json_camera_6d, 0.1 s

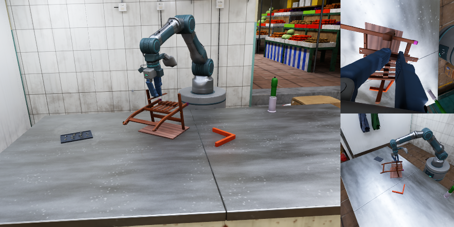R -61 -103 1408, 14 87 47, 57 -46 68, 17. Base. Camera 534, -3 -95 -32
{"arm": {"position": [-0.061, -0.103, 1.408], "rotation": [-0.812, -0.176, 0.557, 0.568, -0.460, 0.682], "gripper": 0.017}, "base": [0.000, 0.000, 0.000]}

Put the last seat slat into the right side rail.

{"arm": {"position": [-0.073, -0.089, 1.414], "rotation": [-0.841, -0.149, 0.521, 0.521, -0.482, 0.704], "gripper": 0.012}, "base": [0.000, 0.000, 0.000]}
